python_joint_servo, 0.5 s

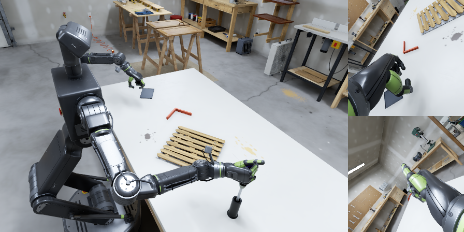R joints -1 71 -4 88 137 39 19, 541 -640 305, 99 1 11, 0 -99 15, 0, tips 65 95 79, 22 35 63, 6 32 58, -11 29 52, -27 35 68. L joints 25 80 -25 125 79 -58 5, 401 289 173, 0 0 -100, -82 57 0, 17, tips 18 -25 107, 17 -70 108, 6 -43 74, -10 -41 66, -22 -39 60. Torso joints 397. Base. Camera -52 -1002 942, 41 70 -59, 88 -48 4
right.servo_j([-0.022, 1.233, -0.063, 1.535, 2.393, 0.678, 0.325])
right.gripper.move(0.000)
right.move_thumb(0.065, 0.095, 0.079)
right.move_index(0.022, 0.035, 0.063)
right.move_middle(0.006, 0.032, 0.058)
right.move_ring(-0.011, 0.029, 0.052)
right.move_little(-0.027, 0.035, 0.068)
left.servo_j([0.430, 1.390, -0.436, 2.181, 1.384, -1.019, 0.084])
left.gripper.move(0.017)
left.move_thumb(0.018, -0.025, 0.107)
left.move_index(0.017, -0.070, 0.108)
left.move_middle(0.006, -0.043, 0.074)
left.move_ring(-0.010, -0.041, 0.066)
left.move_little(-0.022, -0.039, 0.060)
torso.move(0.397)
base.move(0.000, 0.000, 0.000)

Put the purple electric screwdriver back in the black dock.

right.servo_j([0.019, 1.075, -0.105, 1.417, 2.138, 0.634, 0.449])
right.move_index(0.022, 0.037, 0.061)
right.move_middle(0.005, 0.036, 0.056)
right.move_ring(-0.012, 0.031, 0.049)
right.move_little(-0.027, 0.036, 0.065)
left.servo_j([0.429, 1.392, -0.436, 2.181, 1.385, -1.017, 0.084])
left.move_thumb(0.018, -0.024, 0.107)
